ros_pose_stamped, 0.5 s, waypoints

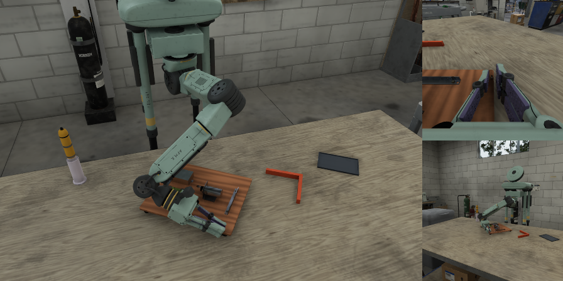R 822 -28 39, 55 74 -38, 80 -60 0, 14. Base. Camera 1392 -207 779, -78 22 -58, 28 96 -1
pose: {position: {x: 0.8225, y: -0.0278, z: 0.0389}, orientation: {x: -0.741, y: -0.372, z: -0.499, w: 0.250}}
gripper: {position: 0.0137}
base: {forward: 0.0000, left: 0.0000, turn_left: 0.000}

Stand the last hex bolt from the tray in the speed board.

pose: {position: {x: 0.8221, y: -0.0268, z: 0.0369}, orientation: {x: -0.742, y: -0.372, z: -0.499, w: 0.250}}
gripper: {position: 0.0000}
